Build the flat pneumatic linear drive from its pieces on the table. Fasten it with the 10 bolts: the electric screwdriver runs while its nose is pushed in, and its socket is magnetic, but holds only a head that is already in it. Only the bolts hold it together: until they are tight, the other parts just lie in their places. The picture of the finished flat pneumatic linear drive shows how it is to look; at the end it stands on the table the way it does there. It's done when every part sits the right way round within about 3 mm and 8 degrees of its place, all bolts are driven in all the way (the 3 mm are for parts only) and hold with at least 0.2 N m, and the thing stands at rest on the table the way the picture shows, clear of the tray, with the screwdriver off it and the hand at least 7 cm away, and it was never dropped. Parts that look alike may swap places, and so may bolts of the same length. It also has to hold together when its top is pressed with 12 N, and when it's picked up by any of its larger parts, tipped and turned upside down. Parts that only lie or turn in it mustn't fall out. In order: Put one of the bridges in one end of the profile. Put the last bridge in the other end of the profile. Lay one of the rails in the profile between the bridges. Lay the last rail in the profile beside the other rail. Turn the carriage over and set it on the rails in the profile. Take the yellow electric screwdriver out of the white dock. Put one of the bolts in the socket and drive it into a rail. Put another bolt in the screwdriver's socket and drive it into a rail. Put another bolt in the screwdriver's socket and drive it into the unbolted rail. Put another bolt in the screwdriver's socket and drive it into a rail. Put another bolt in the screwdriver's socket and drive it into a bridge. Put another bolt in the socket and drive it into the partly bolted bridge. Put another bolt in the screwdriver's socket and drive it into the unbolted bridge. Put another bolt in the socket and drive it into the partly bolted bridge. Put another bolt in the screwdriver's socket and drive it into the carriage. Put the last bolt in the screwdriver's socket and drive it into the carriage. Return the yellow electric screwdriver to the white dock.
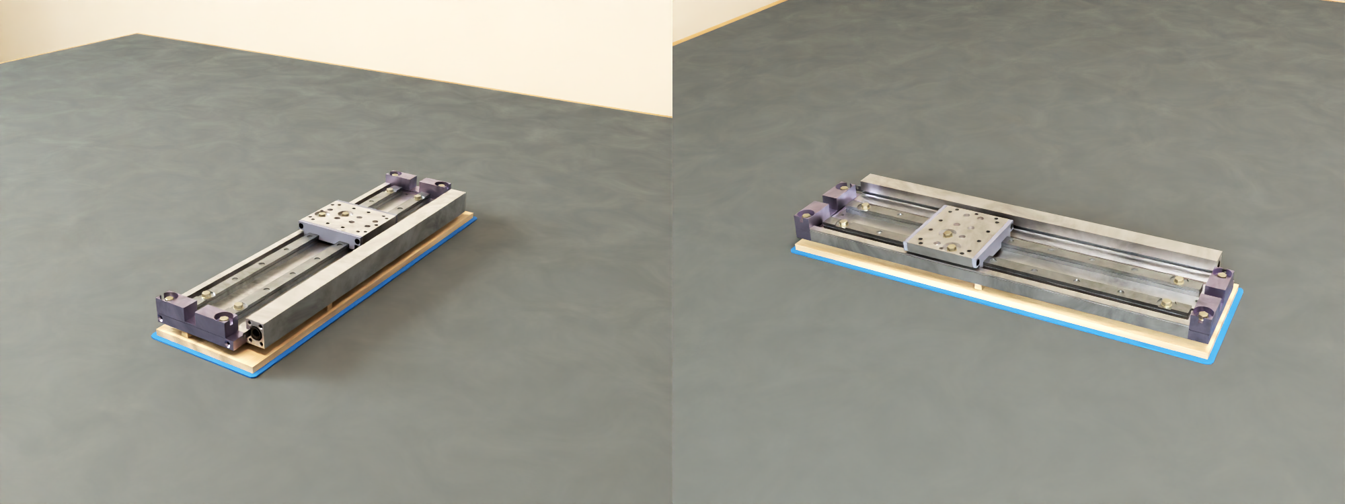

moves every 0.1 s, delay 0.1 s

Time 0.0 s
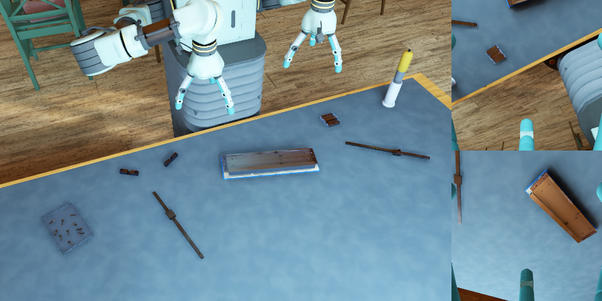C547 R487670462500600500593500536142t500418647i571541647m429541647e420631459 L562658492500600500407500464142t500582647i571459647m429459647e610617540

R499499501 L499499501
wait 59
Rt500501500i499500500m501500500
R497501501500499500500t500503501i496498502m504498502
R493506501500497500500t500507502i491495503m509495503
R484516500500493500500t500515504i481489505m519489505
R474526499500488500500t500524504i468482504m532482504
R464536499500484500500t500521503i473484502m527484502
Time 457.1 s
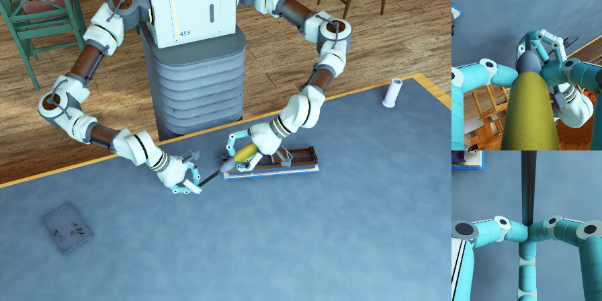C547 R478733433558581506471528408000t500493633i507505634m494504634e383681465 L506706437427568490512497401024t500523632i516491632m484491632e578650507

R502496502e505503499 L499498501519483502500
R502496502 L499499501515487501500
L499500501510491500500
L499499501
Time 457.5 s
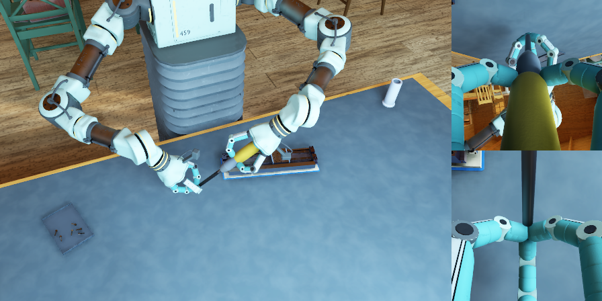C547 R478732433558581506471528408000t500493633i507505634m494505634e383681465 L506706437428568490533522408024t500523632i516491632m484491632e577647506

Rm507495495
L499499502500500500500
hold
hold
hold
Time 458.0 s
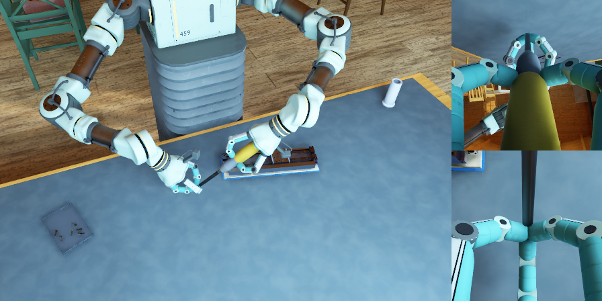C547 R479732433558581506471528408000t500493634i507505634m493505634e383681465 L506706437428569490537527411024t500523632i516491632m484491632e577647506

R502496502
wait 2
R501497501i495496496
R500498501t500503497i496497496m506496495
R499499501t500503498i497497497m505496496
R497501501i497498498m504496497
R495504500t500502498m504497497
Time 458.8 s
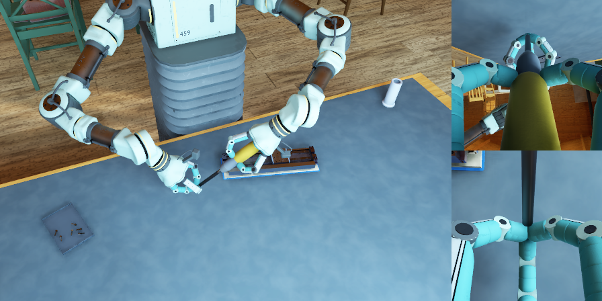C547 R478732433558581506471528408000t500493634i507505634m493505634e383681465 L506706437428569490537527411024t500523632i516491632m484491632e577647506

R491507500i498498498
R489509500m503498498
R487508500
R490507500t500502499
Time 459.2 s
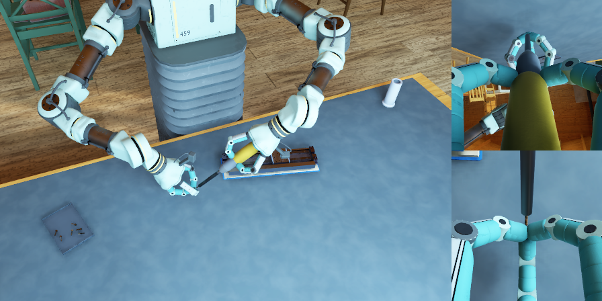C547 R475735433558581506471528408000t500493633i507504633m494504634e381682466 L506706437428569490537526411024t500523632i517491632m484491632e577647505

hold
hold
hold
L501498502
hold
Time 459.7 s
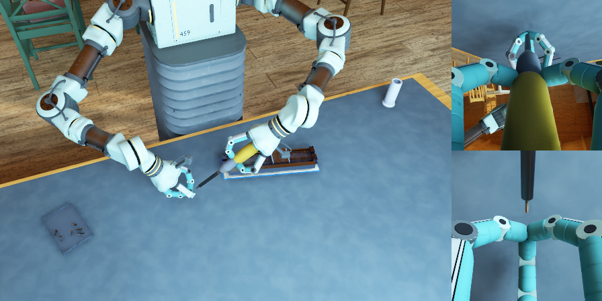C547 R473737432558581506471528408000t500493633i507504633m494504634e380682467 L506706437428569490537526411024t500523632i517492632m484491632e577647505

hold
hold
hold
hold
R500499502
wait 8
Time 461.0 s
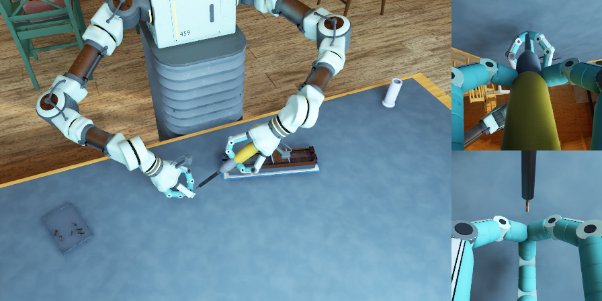C547 R473737432558581506471528408000t500493633i507504633m494504634e380682467 L506706437428569490537526411024t500523632i517492632m484491632e577647505

hold
R498495500t500507495i492496493m509495493 L503496502
R493492498500501500500t500511492i486493488m514491488 L506493503499501499500
R483487495503505502500t500509493i488494490m511493489 L509488506496503497500
R473484492507511504500t500503497i494497496m505496495 L511484509492506494500
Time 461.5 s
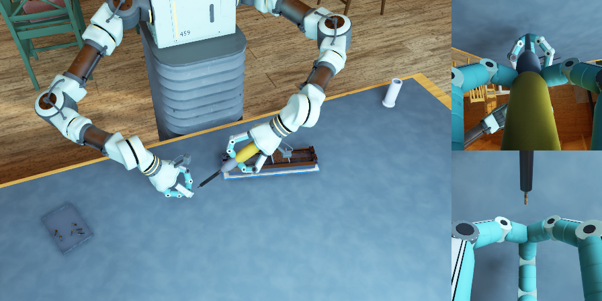C547 R472736432558581506471528409000t500495632i506503632m495504633e379682467 L507705437429569490537525410024t500523632i517492632m484491632e577646506

R462483489512520507500t500491500i506504499m493503499 L509484513487510490500
R453485487516528510500t500493501i504503501m495502500 L504485515483514485500
R448489486519535512500t500491501i508505501m493504500 L500488518481517482500m516510488
R447493485521540513500t500494501i506504501m494504501 L497489518480519481500
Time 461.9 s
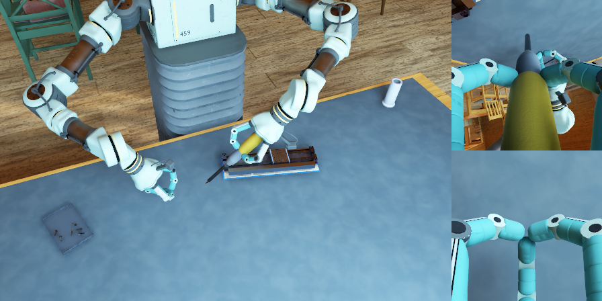C547 R457731427552585504445537425007t500488632i510506632m490506632e373676469 L510701441437577487526505404024t500523632i517491632m484491632e581639509

R447495485521543514500t500492500i508505500m492505500 L497490519481520480500
R448495484519544514500t500493501i507504501m493504501 L497490519482521480500
R447495484517544514500t500493500i507504500m493504500 L497490519484522479500
R446496485516545513500 L496491520485523479500
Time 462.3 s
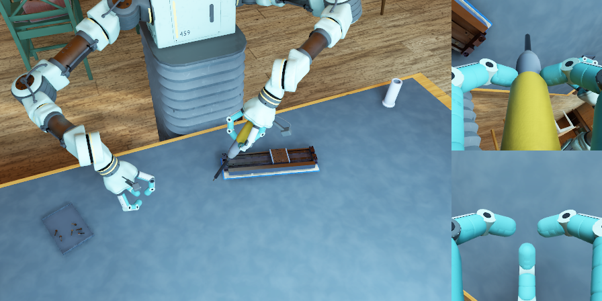C547 R437729421539592503411539476027t500478633i518511633m482511633e366670471 L509698447454587481499478402024t500523632i517491632m484492632e580626510

R445495486514545513500t500493499i506503500m494503500 L496491519486523478500e478462497
R446495486513546513500t500496501i501501501m499500501 L496491519488524478500
R447493485510546513500t500494500i506503501m494503501 L496491519489524477500
R447492484509547513500t500496503i505503505m495503505 L495491519491524477500
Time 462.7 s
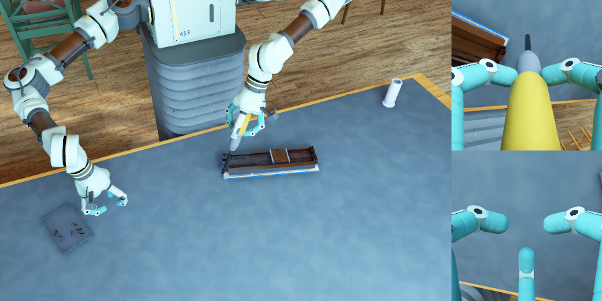C547 R417728415525597502409523535039t500471633i523514633m477513633e362666472 L508696454473593477463467413024t500523632i516491632m484492632e574612510

R447492484507547513500t500495502i507504504m493504504 L496492518492524477500i480513482
R448492485506548513500t500495505i508504507m493504507 L497493518494524477500
R451494487504545512500t500492508i509505509m491505509 L497498517496521480500
R455495488502542511500t500488509i508505506m492505506 L497503514497517483500
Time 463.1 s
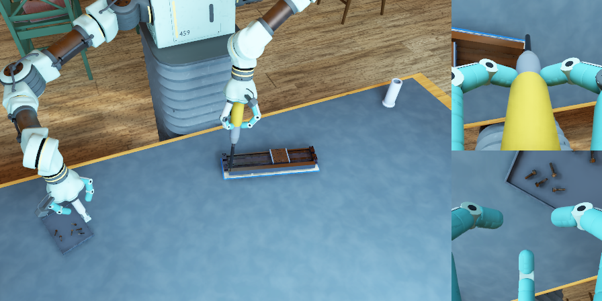C547 R397726409511599501444505582057t500465638i532519640m468518640e361662473 L507694460493596473431476432024t500523632i516491632m483492632e562600510

R465497490501533508500t500495506i505503505m495503505 L498507510498512489500
R476498493500523506500t500490503i509505502m491506502 L500508506499507494500
R487498496500512504500t500485501i515509501m485509501 L501506504
Rt500479500i516510500m483510500
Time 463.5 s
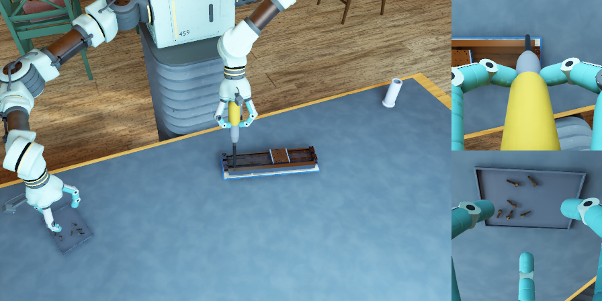C547 R384726405501600500479500598081t500453646i543525646m457525646e361661472 L507697462502596471419484444024t500523632i516491632m483492632e554596508

Rt500485500 Lm517509487
Ri506503500m494503500 L500498502
hold
hold
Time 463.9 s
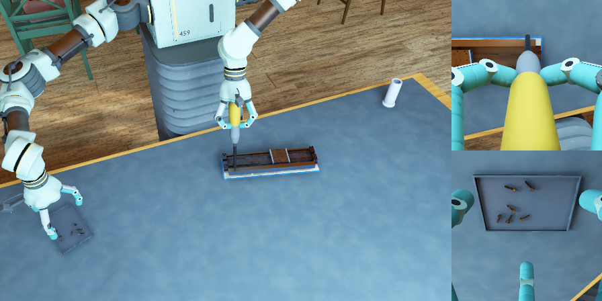C547 R383726405500600500481500598115t500435646i557533647m443533647e361661472 L507697463502596471419484444024t500523632i516491632m483492632e554597508

hold
hold
hold
hold
hold
L500498502
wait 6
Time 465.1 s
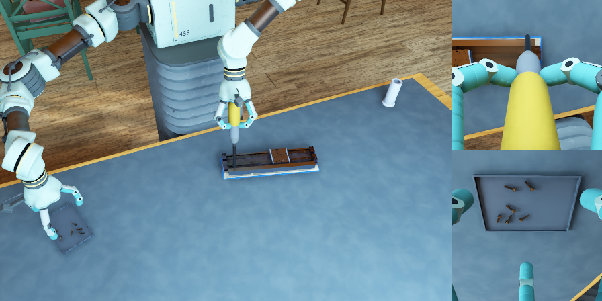C547 R383726405500600500481500598116t500434646i557533647m443533647e361661472 L507697463502596471419484444024t500523632i516491632m483492632e554597507

hold
hold
hold
hold
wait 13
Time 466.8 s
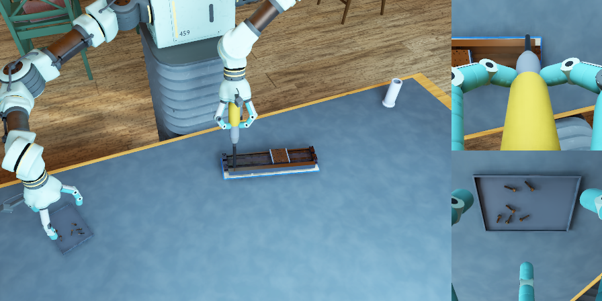C547 R383726405500600500481500598116t500434646i557533647m443533647e361661472 L507697463502596471419484444024t500523632i516491632m483492632e554597507

hold
hold
hold
hold
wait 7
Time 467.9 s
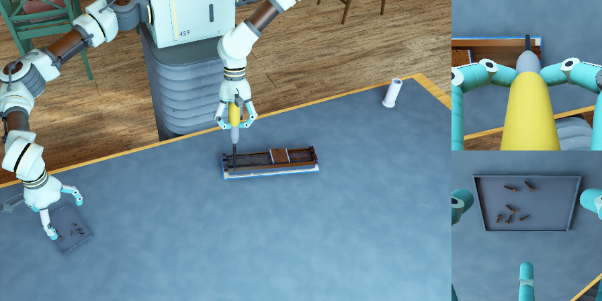C547 R383726405500600500481500598116t500434646i557533647m443533647e361661472 L507697463502596471419484444024t500523632i516491632m483492632e554597507

Lm518509487
hold
hold
hold
hold
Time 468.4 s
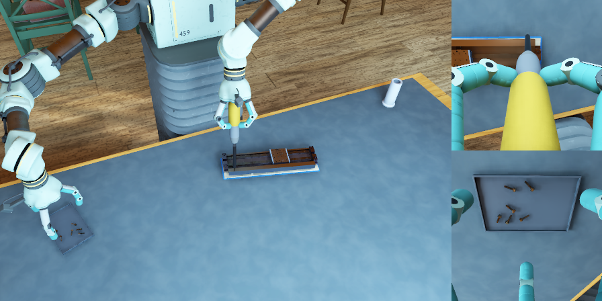C547 R383726405500600500481500598116t500434646i557533647m443533647e361661472 L507697463502596471419484444024t500523632i516491632m484491632e554597507

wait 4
Rt500502500i499500500
R501499502500496500500i498499500m502499500
R502500503500491500500t500505500i496498500m504498500
R502502504500482500500i496497500m504497500
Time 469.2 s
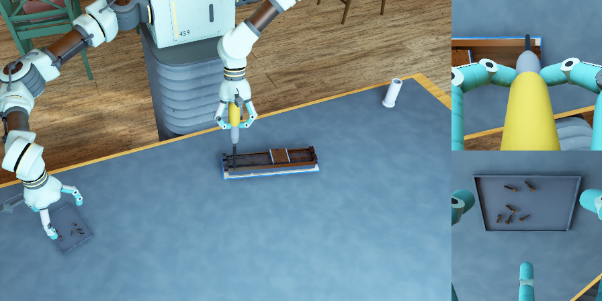C547 R383726405500600500480500598114t500436646i556533647m443533647e361661472 L507697463502596471419484444024t500523632i516491632m484491632e554597507

R503503505499473500500t500507500i493496500m507496500
R503505506499465500500t500509500i490494500m510494500
R504506506500460500500i489494500m511494500
R505508506500457500500t500506500i489494500m511494500
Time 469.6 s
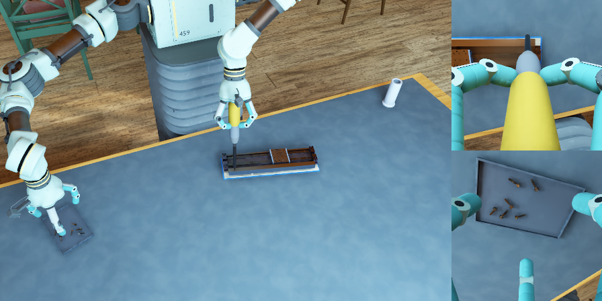C547 R384728406500600499452501588096t500444646i549528647m451528647e360661473 L507697463502596471419484444024t500523632i516491632m484491632e554597507

R505507505500456500500t500505500i489494495m511494495
R505508506500456500500t500506500i490494491m510494491
R505507506500456500500t500509497i489494487m511494487
R505508507500456500500t500512492i491494491m510494491
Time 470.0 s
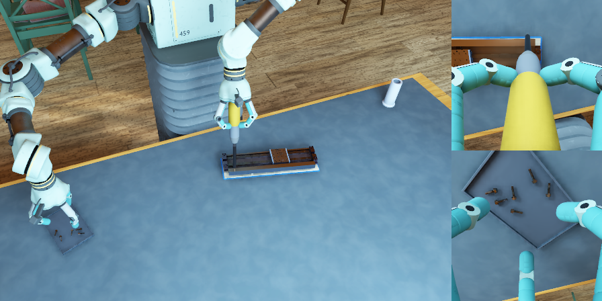C547 R386731407500600500413500549069t500451646i534520642m466520642e360661473 L507697463502596471419484444024t500523632i516491632m484491632e554597507

R505507506500456499500t500512490i494497495m506497495
R504506505500460500500t500513490i492495499m508495499
R504505504500465500500t500509494i495497500m505497500
R503503504500474500500t500506497i495497500m505497500
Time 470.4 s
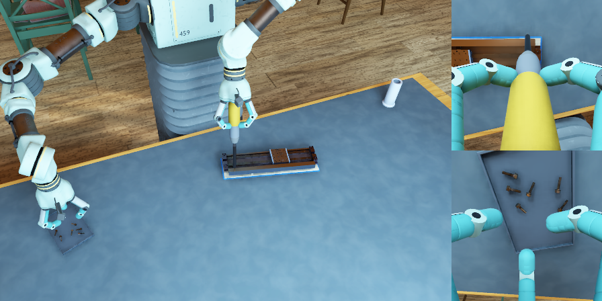C547 R387734409500600500400500497043t500467636i524514633m476514633e360661473 L507697463502596471419484444024t500523632i516491632m484491632e554597507

R503502503500482500500t500504499i496498500m504498500
R501500502500491500500t500504500
R501499502500496500500t500504500
Ri499499499m501499499 Li481513483
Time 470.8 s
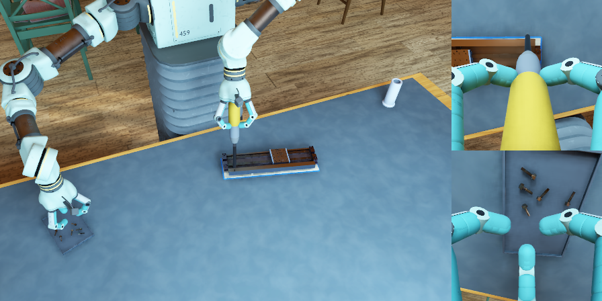C547 R388736410500600500404500471030t500475633i519511633m481511633e360661473 L507697463502596471419484444024t500523632i516491632m484491632e554597507

Rt500504498i497498497m504498497
Rt500505497i494497496m506496496
Rt500501501i501501501m499500501
Rt500499501m497502502
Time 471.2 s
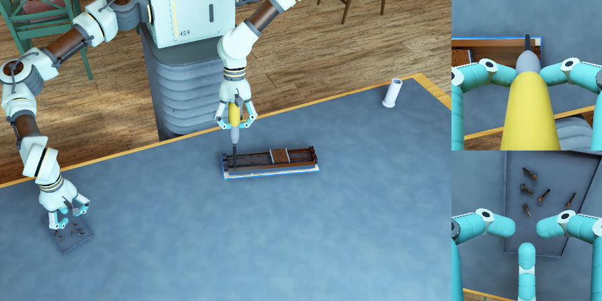C547 R388736410500600500405500470021t500480631i516509630m485509631e360661473 L507697463502596471419484444024t500523632i517491632m484491632e554597507

hold
hold
hold
L500498507
L499498514e496496501
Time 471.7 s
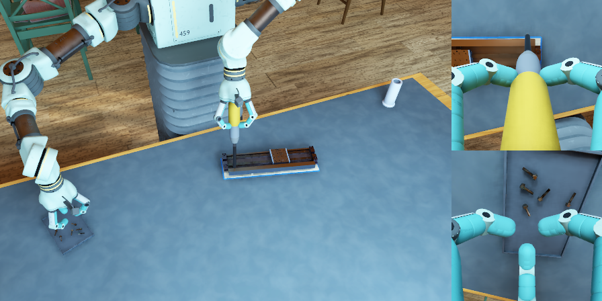C547 R388736410500600500405500470026t500479632i518511633m482511632e360661473 L507697463502596471419484444024t500523632i517491632m484491632e554597507

L497501523
L495504530500500499500
L497508527
R501498501 L499509519
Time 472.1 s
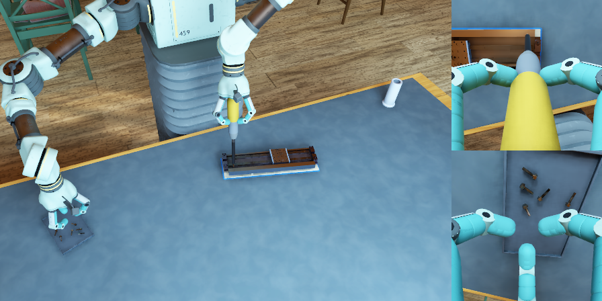C547 R388736410500600500405500470026t500479632i518511633m482511632e360661473 L506698469502596471419484444024t500523632i517491632m484491632e553595508

L501509510
L501506505
hold
hold
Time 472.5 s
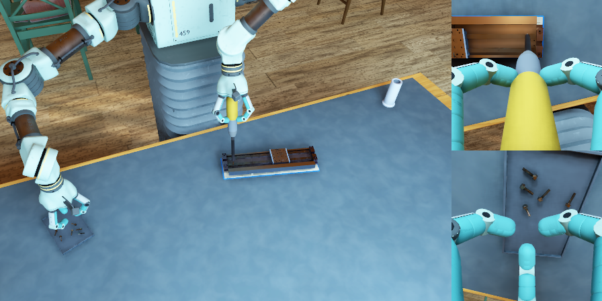C547 R388736410500600500405500470026t500479632i518511633m482511632e360661473 L505702474503596471419485443024t500523632i517491632m484491632e552596507

L500498502
hold
hold
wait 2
L501499501
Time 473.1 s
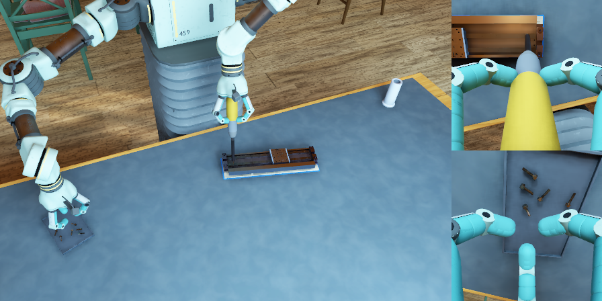C547 R388736410500600500405500470026t500479632i518511633m482511632e360661473 L505702474503596471419485443024t500523632i517491632m484491632e552597507

L501500501
L502500501
L503500502
L503499502
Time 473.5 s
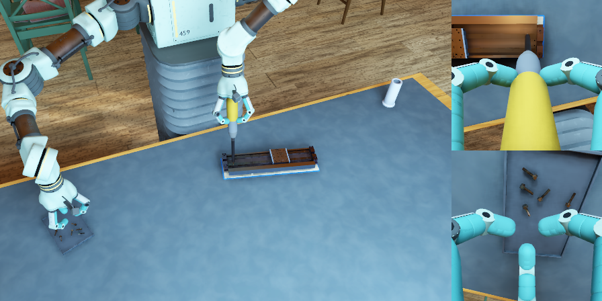C547 R388736410500600500405500470026t500479632i518511633m482511632e360661473 L506703474502596471419485443024t500523632i517491632m484491632e552597506

L501499502
L497498502
L495498502
Li480513483
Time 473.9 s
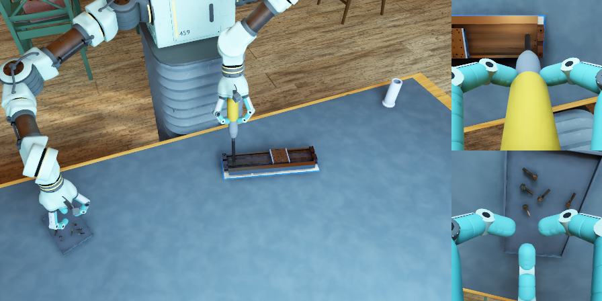C547 R388736410500600500405500470026t500479632i518511633m482511632e360661473 L506703474502596471419485444024t500523632i517491632m484491632e553597507

L499499502
L504499503
L506499503
L505498503
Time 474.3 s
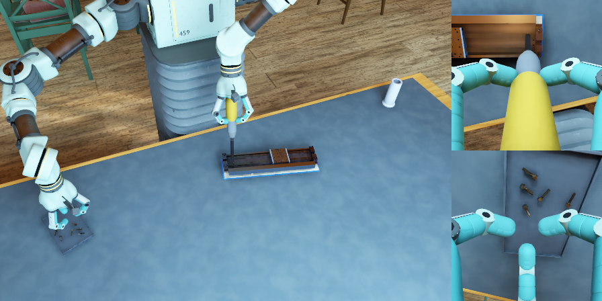C547 R388736410500600500405500470026t500479632i518511633m482511632e360661473 L505703474503596471419485444024t500523632i517492632m484491632e552597506

hold
L497499502
L495499502
L495499503
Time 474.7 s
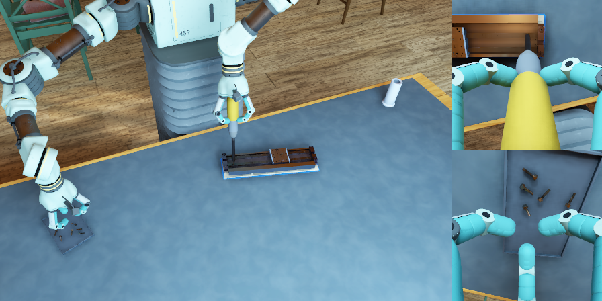C547 R388736410500600500405500470026t500479632i518511633m482511632e360661473 L505703474502596471419485444024t500523632i517491632m484491632e553597507

L499498503
L502498503
L504498503
L503498503
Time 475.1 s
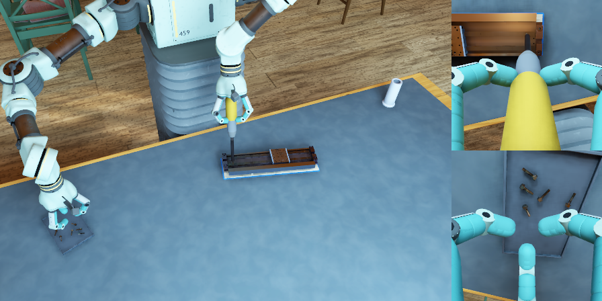C547 R388736410500600500405500470026t500479632i518511633m482511632e360661473 L505703475503596471419485443024t500523632i517491632m484491632e552597506

L501498501501500501500i480512483
L501497495505500501500
L501496488508500501500
L502496485510500501500
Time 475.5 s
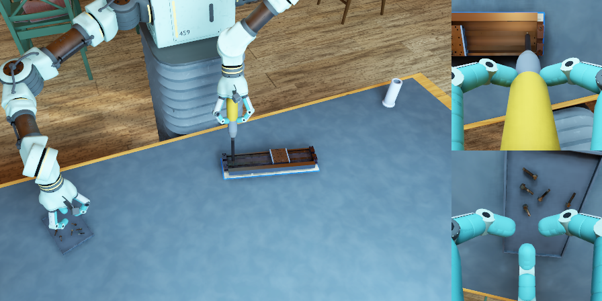C547 R388736410500600500405500470026t500479632i518511633m482511632e360661473 L506703474502597474419487443024t500523632i517491632m484491632e553597506

L502496484511500502500
L502497485511500502500
L502497485511500502500
L502498485510500501500
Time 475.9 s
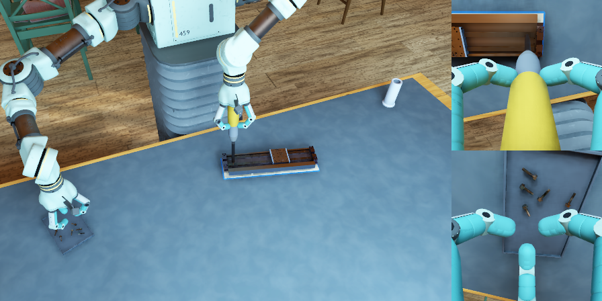C547 R388736410500600500405500470026t500479632i518511633m482511632e360661473 L506702468500599488419493441024t500523632i517491632m484491632e554600505

L502498487509500501500
L501499492
hold
hold
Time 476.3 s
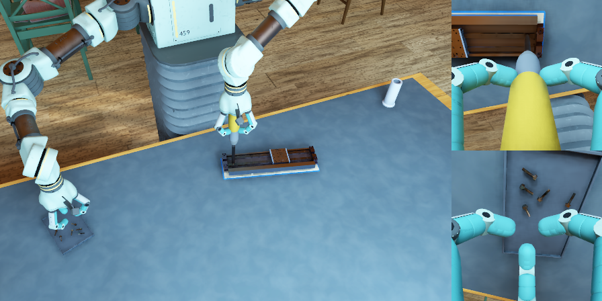C547 R388736410500600500405500470026t500479632i518511633m482511632e360661473 L506703464499600498419498441024t500523632i516491632m484491632e554605502

hold
hold
hold
hold
